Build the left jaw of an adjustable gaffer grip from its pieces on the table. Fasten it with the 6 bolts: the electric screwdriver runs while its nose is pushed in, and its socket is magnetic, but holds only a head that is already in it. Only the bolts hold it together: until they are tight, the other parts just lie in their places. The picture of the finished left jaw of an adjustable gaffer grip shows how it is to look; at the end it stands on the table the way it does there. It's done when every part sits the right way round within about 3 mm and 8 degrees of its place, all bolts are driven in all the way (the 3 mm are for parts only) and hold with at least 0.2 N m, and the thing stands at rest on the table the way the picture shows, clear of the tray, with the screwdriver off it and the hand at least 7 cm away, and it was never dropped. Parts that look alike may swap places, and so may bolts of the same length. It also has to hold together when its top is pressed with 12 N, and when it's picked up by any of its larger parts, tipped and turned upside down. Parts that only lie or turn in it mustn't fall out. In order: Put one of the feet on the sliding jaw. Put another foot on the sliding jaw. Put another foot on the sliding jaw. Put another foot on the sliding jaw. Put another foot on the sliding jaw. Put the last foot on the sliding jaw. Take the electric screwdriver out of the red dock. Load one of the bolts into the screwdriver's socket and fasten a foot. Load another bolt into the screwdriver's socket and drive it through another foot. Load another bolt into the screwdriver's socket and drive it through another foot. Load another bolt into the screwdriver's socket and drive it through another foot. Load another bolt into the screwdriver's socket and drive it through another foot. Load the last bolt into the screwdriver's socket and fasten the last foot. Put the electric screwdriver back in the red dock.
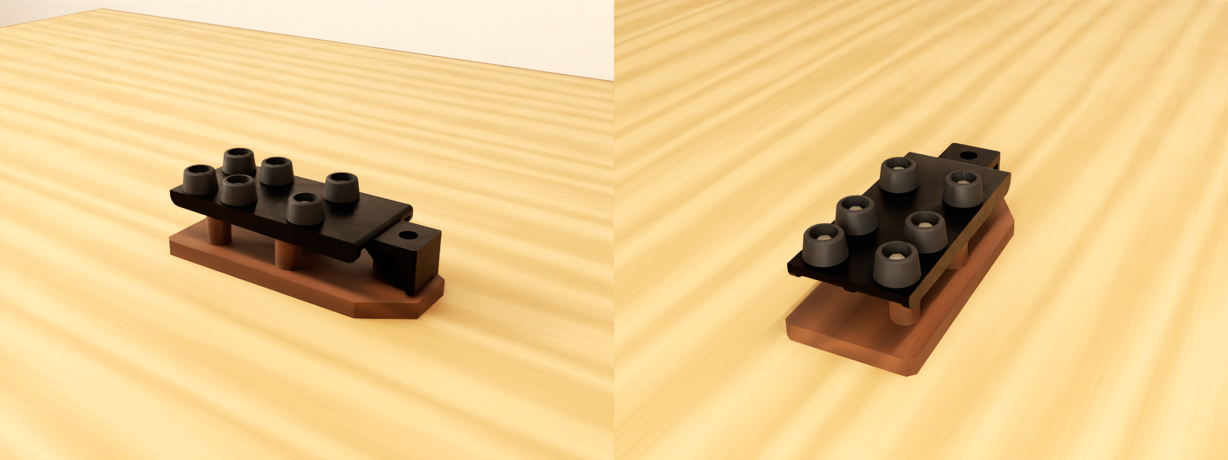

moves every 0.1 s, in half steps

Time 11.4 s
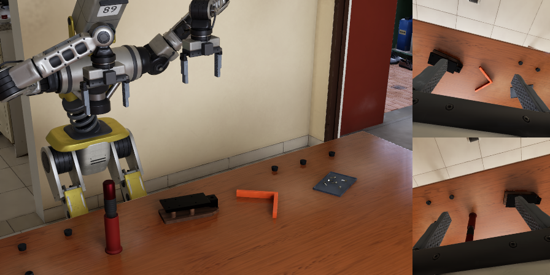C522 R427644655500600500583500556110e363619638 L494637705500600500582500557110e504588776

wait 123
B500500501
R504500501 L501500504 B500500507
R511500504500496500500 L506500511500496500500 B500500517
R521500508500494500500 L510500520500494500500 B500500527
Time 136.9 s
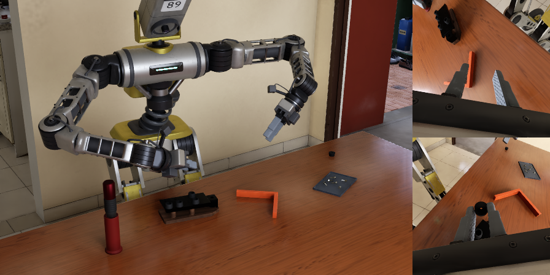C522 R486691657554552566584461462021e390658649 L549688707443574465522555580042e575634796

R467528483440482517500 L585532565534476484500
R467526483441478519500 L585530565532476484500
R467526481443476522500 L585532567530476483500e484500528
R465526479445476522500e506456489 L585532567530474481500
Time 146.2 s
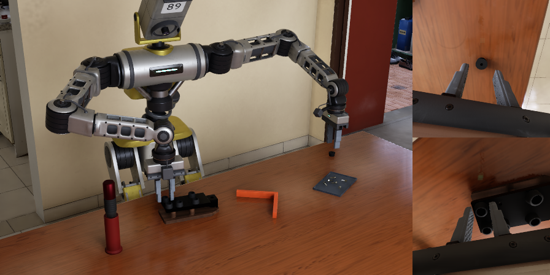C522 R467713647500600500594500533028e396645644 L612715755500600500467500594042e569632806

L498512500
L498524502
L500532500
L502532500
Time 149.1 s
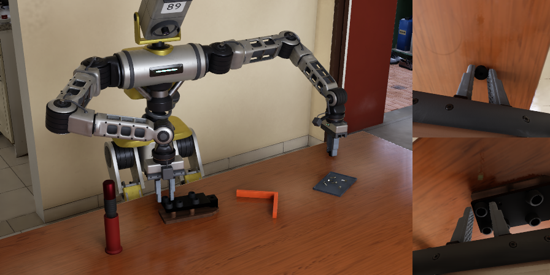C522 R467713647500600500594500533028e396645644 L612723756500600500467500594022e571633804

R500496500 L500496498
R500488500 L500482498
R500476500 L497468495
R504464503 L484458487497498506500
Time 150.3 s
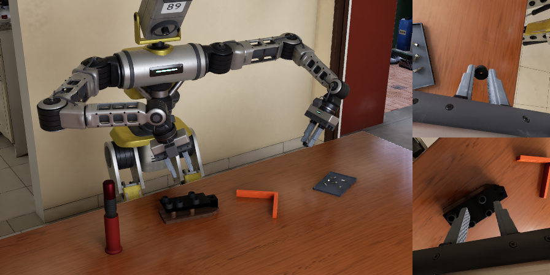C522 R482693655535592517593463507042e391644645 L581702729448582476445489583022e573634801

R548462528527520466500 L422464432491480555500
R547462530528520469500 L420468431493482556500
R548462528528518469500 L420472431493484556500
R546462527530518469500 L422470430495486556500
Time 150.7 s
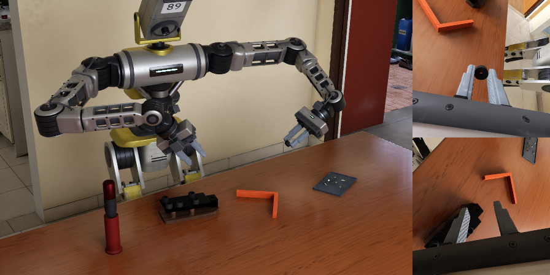C522 R492684661559576528581443485042e388648646 L564695714423553464443469576022e576637794

R543460529532516470500e491520506 L422468430495488556500
R543458529532516470500 L422466430497490557500
R546456527534514470500 L422464430497492557500
R544458527534512472500 L424462430498496555500e513524443
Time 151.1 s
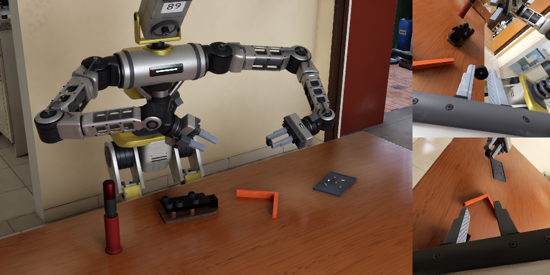C522 R502675667577552537564434461042e388653647 L546688699411516458456448574022e579642784

R543464522532510474500 L424462430498498553500
R537474521527506479500 L427460433500498551500
R533484517519504485500 L430462440500500553500
R531494516 L439464445498502553500
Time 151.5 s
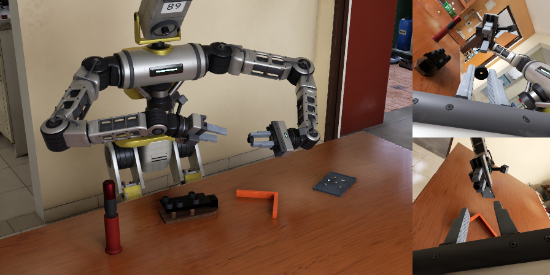C522 R510670671584535541553434446042e391660649 L531679685411481458479436574022e581649770

R528502514503502496500 L448470453500504545500
R520504510 L454476465499502526500
R511506508 L460482474e497508473
L471488482
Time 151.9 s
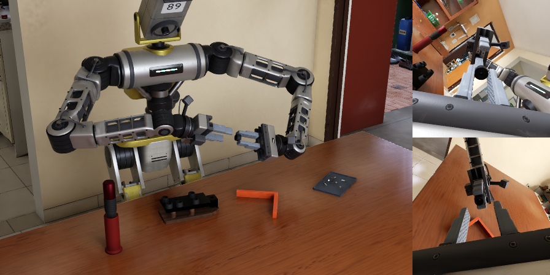C522 R514671674585534540552434446042e395661648 L521674677415466460491434574022e579656761

L482492488
R500500500 L491496494
hold
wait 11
R502500500
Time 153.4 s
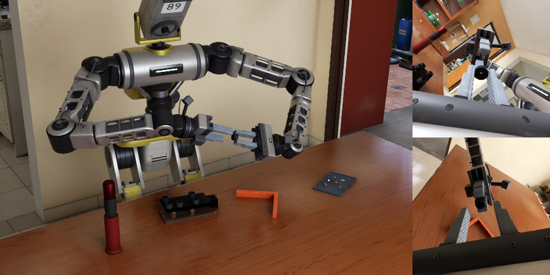C522 R514671674585534540552434446042e395661648 L519674676415466460491434574022e579656759

R509504504
R515508509
R518510512
R520510510
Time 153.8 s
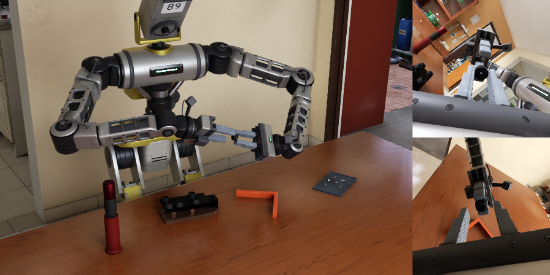C522 R517673675585534540552434446042e398662648 L519674676415466460491434574022e579656759

R517508509
R511506506
R506502503
hold
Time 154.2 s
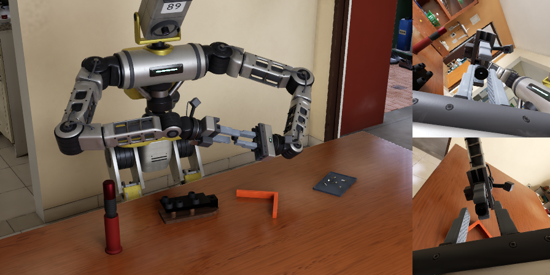C522 R519674676585534540552434446042e401662648 L519674676415466460491434574022e579656759

hold
R500500500500500500475
hold
hold
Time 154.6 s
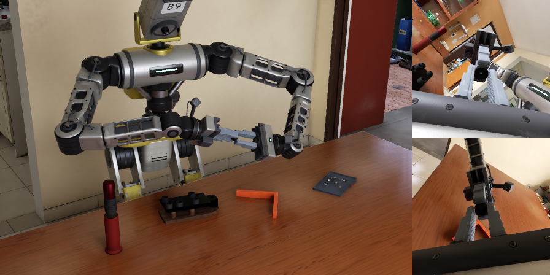C522 R519674676585534540552434446021e401662648 L519674676415466460491434574022e579656759

hold
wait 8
L500500500500500500520
hold
hold
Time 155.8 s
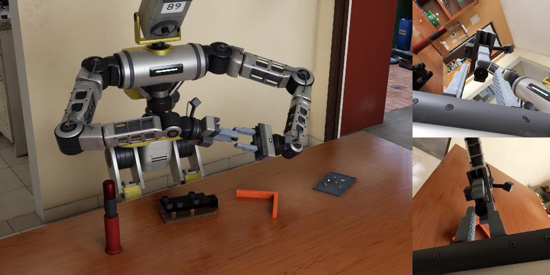C522 R519674677585534540552434446021e401662648 L519674676415466460491434574042e579656759

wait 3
L502502502
L515506507
R496500497 L528510514500500500476
R485496493 L537510519
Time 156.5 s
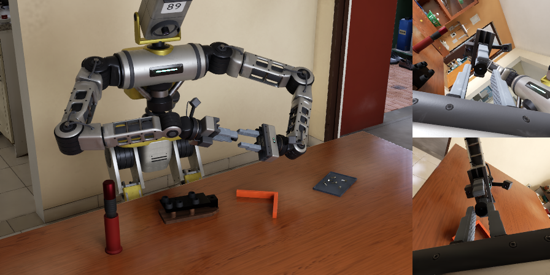C522 R519674676585534540552434446021e401662648 L523675678415466460491434574020e579656761

R474496487499500504500 L541510522501500494500
R467504481501502515500 L529510518499498473500
R464516477503506525500 L518512512495494452500
R456530473507512540500 L513512509495496442500
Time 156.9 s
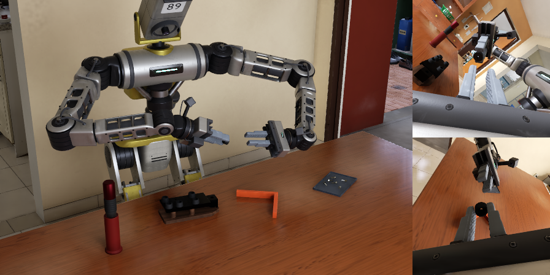C522 R511676672581545538559442443021e395659647 L529678682410487458473440575018e581651767

R451540470506516552500e489440486 L515512509496498438500
R447546467505520558500 L518512512494500438500
R444548465503524558500 L520512514493504440500
R444546465502526555500 L522510514495508440500
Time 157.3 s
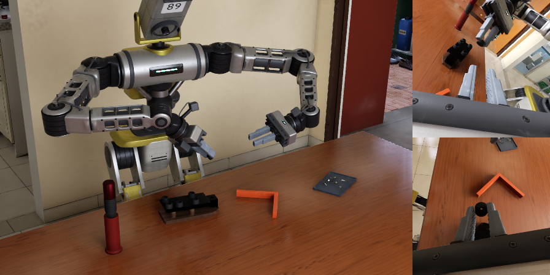C522 R499686665561573529566472431021e394647645 L533680684413526459451461578018e581642774

R446542465498528555500 L522510514497510440500
R445540467496530554500 L523510517497514440500
R446540465494532552500 L525508517499516441500
R444542465492532551500 L525508517501518441500
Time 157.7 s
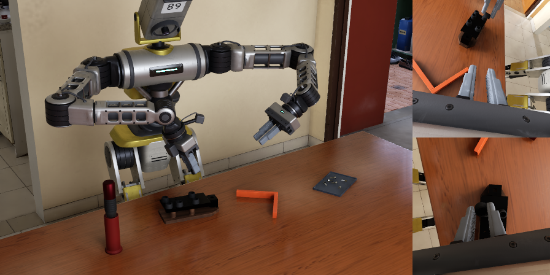C522 R487695657533593515555494417021e397640643 L539682688429562466448485584018e581638778

R442542464489532549500 L525508519503520442500e502478492
R447538467485534546500 L527506519503524442500
R456534475486530540500 L529504518505526444500
R467536481491520527500 L531504518508526447500
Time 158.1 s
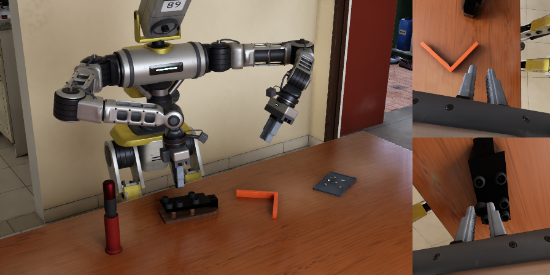C522 R477703651504600502536501407021e403636643 L545683692456587479461503592018e582634775

R478534488493512513500 L531502520512528447500
R489530494497504506500 L527500519514528450500e503478464
R496524497 L525500517513526456500
R500514500500500500500 L522500514513522464500
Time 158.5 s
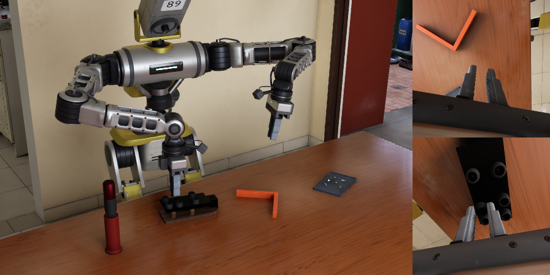C522 R474709649500600500533500406021e404637643 L551683696487599493481504598018e582630768

L518500512512518472500
L513500509508512479500
L507500505507508487500
hold
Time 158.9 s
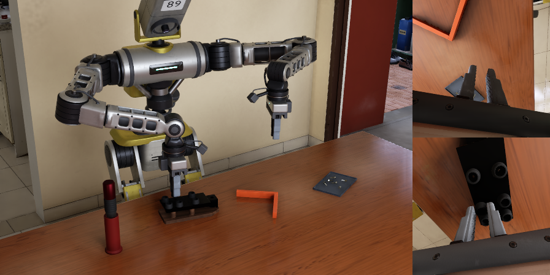C522 R474709650500600500533500405021e405638643 L553683697500600500490500600018e582629764

L502500500502502498500
hold
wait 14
R500502500
R502510500
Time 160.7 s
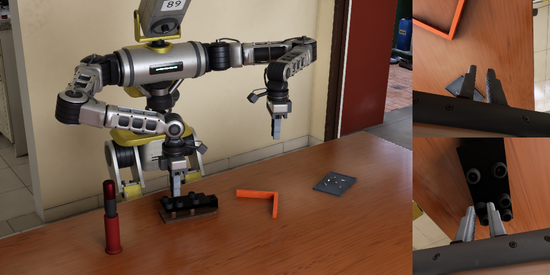C522 R474709650500600500533500405021e404638643 L553683697500600500491500600018e582628763

R502516500
R502516500
R500512500
hold
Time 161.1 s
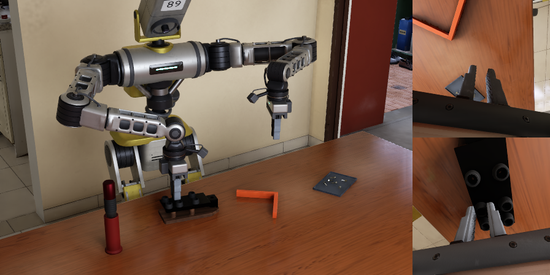C522 R475712650500600500533500406021e405639643 L553683697500600500491500600018e582628763

R500502498500500500514
R500502498500500500507
hold
hold
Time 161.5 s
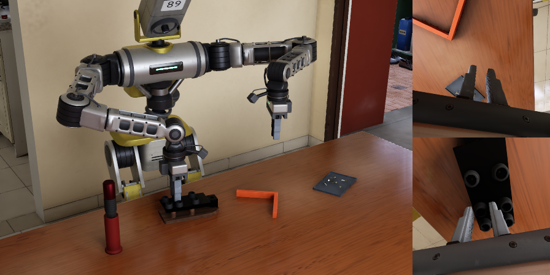C522 R475712649500600500533500406028e405640643 L553683697500600500491500600018e582628763

hold
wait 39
R500492500
R500478502
R501462496500502500532
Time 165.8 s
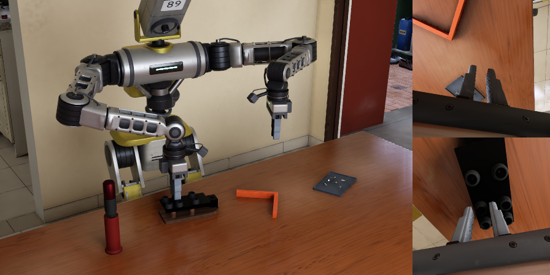C522 R475710650500600500533500406028e405638643 L553683697500600500491500600018e582628763

R501452484500504500500
R503450464500508500500
R504454438500518500500
R506454418500524500500
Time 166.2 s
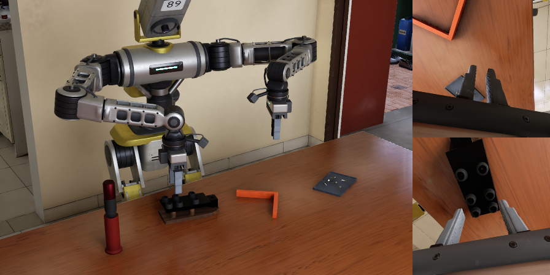C522 R475700642500600500526500403060e404634643 L553683697500600500491500600018e582628763

R499454410500526500500
R493450411500526500500
R480448413500528500500
R469446417500528500500
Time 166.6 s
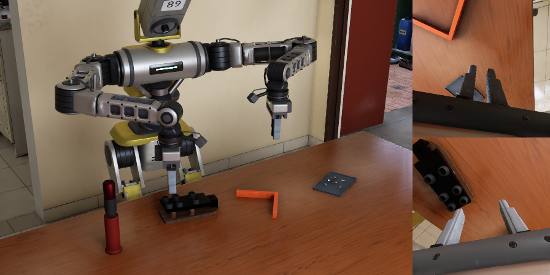C522 R474689623500600501506501400060e404630643 L553683697500600500491500600018e582628763

R458446423500528502500
R449444429498526502500
R441444438498526500500
R431446448500528500500
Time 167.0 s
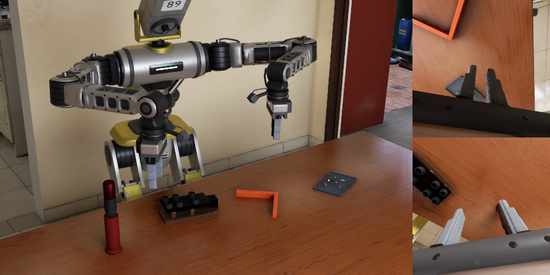C522 R463677607500600500485500401060e400625643 L553683697500600500491500600018e582628763

R420450458500528500500
R417454468500526500500
R417460478500524500500e448480514
R423468485500522502500
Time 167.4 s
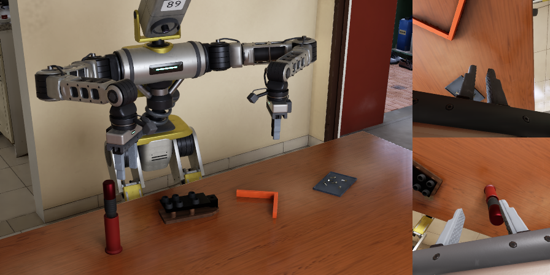C522 R445667600501600501466501406060e390621646 L553683697500600500491500600018e582629763

R435482489500520502500
R455498491500514500500
R479512494
R494516499
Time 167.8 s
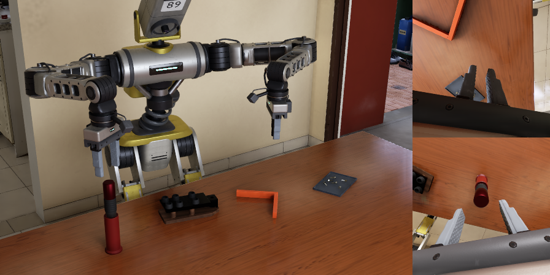C522 R435665598501600500456501410060e383621648 L553683697500600500491500600018e582629763

R500510500 L500500500
hold
hold
R500500500
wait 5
R500510500
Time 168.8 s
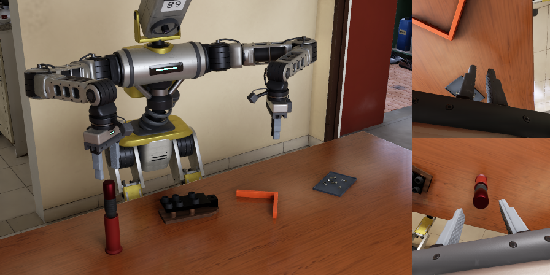C522 R435667598500600500457500410060e383621648 L553683697500600500491500600018e582629763

R500524500
R500540500
R500552500
R500560500
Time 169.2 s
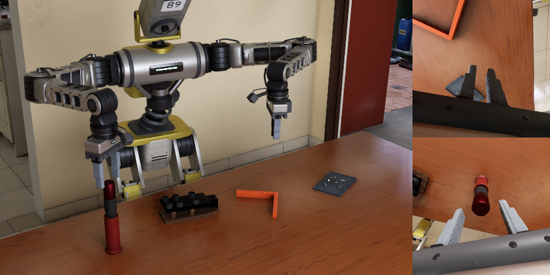C522 R435675598500600500457500410060e382625647 L553683697500600500491500600018e582629763

R502560502
R502556502
R500550500
R500538498
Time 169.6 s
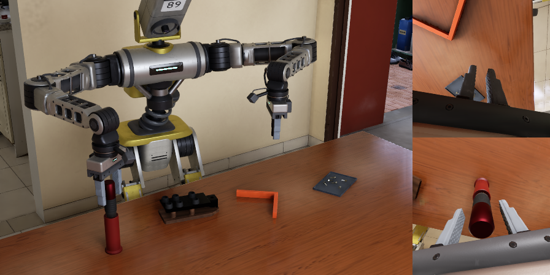C522 R435687598500600500457501410060e382630647 L553683697500600500491500600018e582629763

R502526498
R502512500
R500504500
hold
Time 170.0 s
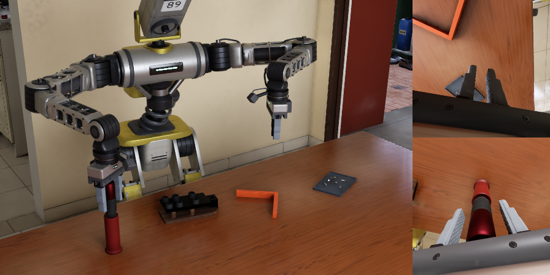C522 R435690598500600500457500410060e382631647 L553683697500600500491500600018e582629763

R500500500500500500460
R500500500500500500460
R500500500500500500460
R500500500500500500490
R500500500500500500490
R500500500500500500490
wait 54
L500500500500500500493
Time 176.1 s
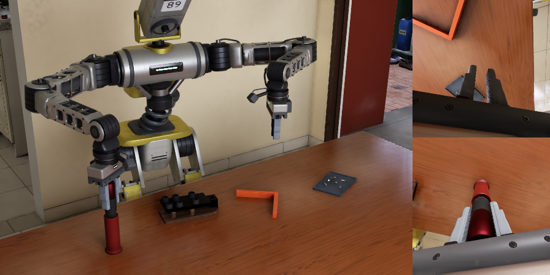C522 R435690598500600500457500410032e382631647 L553683697500600500491500600018e582629763

R500490500 L506502501500494500500
R500476500 L516506501500484500500
R500456500 L528514503500468500500
R500442500 L540520506500456500500
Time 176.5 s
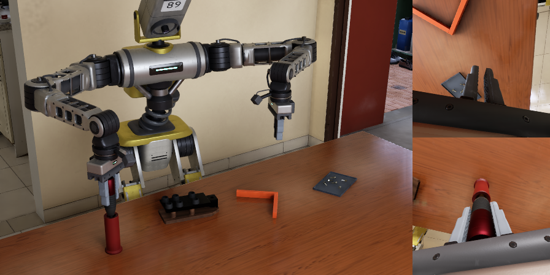C522 R435686598500600500457500410032e382629647 L556684698500600500478500598011e582629765

R500436500 L549524508500446500500
R500436500 L558526507500440500500
R502438500e508470502 L562528506500438500500
R504438501 L562530506500438498500e499502518
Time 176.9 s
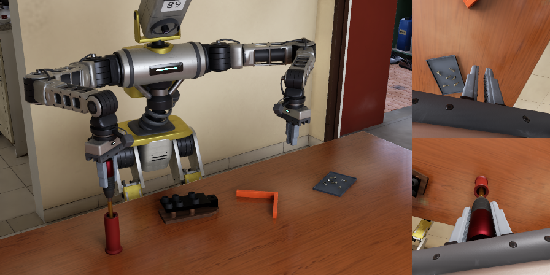C522 R435673598500600500457500410032e383624647 L568690699500600500439499579011e582632770

R504438503 L560530507500438498500
R503440507 L556526505498438498500
R513448519500508500500 L556526507498438500500
R528456532500520500500 L556524507500438500500
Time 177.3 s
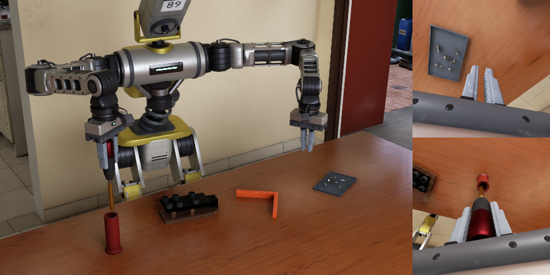C522 R437660600500600500454500411032e384618648 L581696700500600500410500543011e582633772

R543470551500530502500 L554524504500438500500
R553482565500536502500 L552524504500438500500
R559488573500540500500 L554526506500438498500
R561486573500542498500 L556528505500438498500
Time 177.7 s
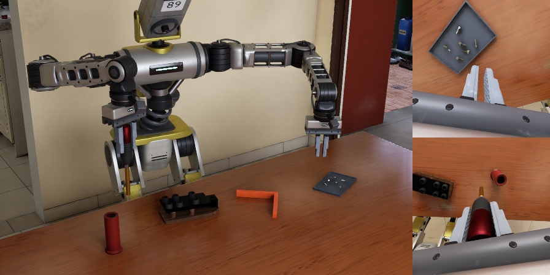C522 R448656613500600500433499426032e386616648 L593701701500600500400500497011e582634772

R563488573502542498500 L558528505500438500500
R565490574502542500500 L560526505498438500500
R562492571500540500500 L554524506498440498500e501500486
R557490566500538500500 L546524507500444498500
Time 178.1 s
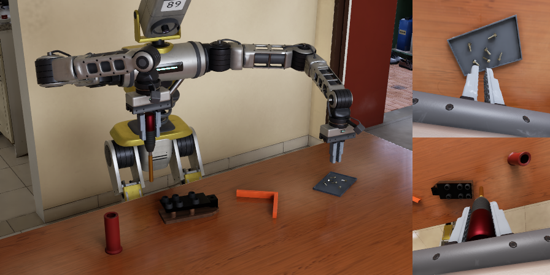C522 R461654629500600500414500449032e393612647 L605707703500600500412500452011e582636769

R546496556500532500500 L536528505500458500500
R536504544500526500500 L528538503500476500500
R523508527500516498500 L516534499500490498500
R510514514 L506528499
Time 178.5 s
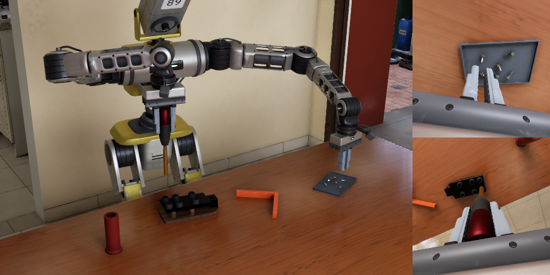C522 R470654638500600500406500467032e398610647 L611714703500600500425500434011e582638765

R501514506 L502516498
hold
hold
hold
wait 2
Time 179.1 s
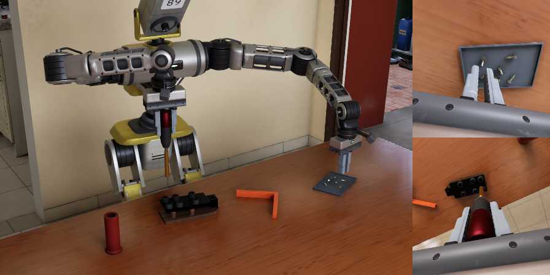C522 R470656639500600500406500467032e398611646 L612716703501600500425501434011e582638765

hold
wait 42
L498506500500498502500
L498516500
L498522500500496500500
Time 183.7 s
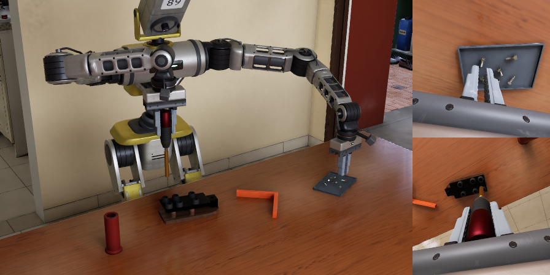C522 R470656639500600500406500467032e398611646 L611719703500600500425500434011e582639764

L500524500
R500498500 L500522500500498500500
L500518500
L500516500
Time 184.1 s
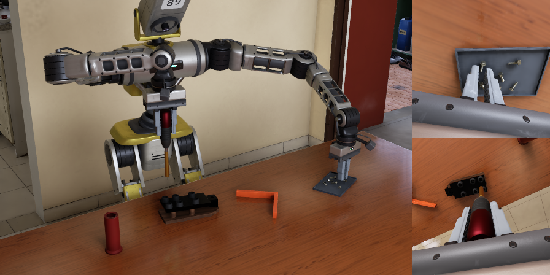C522 R470656639500600500406500467032e398611646 L611723703500600500426500432011e582641763

L500514500
L500510500
hold
hold
L500504500500500500489
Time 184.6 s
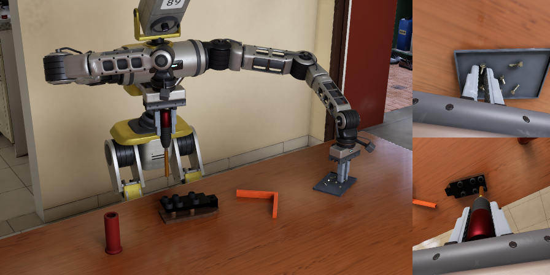C522 R470656639500600500406500467032e398611646 L611724703500600500426500432011e582641762

hold
hold
hold
hold
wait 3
